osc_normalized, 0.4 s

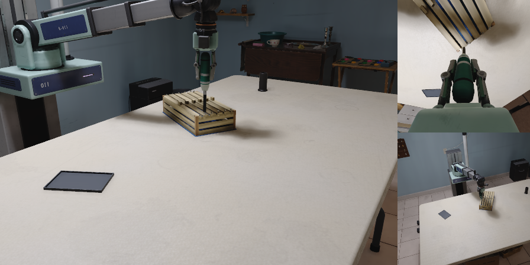R 748 118 206, -3 2 -100, 91 42 -2, 30. Base. Camera 1405 -873 449, -53 77 -35, 82 57 -1

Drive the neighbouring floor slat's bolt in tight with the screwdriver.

[-0.008, -0.012, 0.017, 0.012, -0.009, 0.000, 0.99, 0.000, 0.000, 0.000]
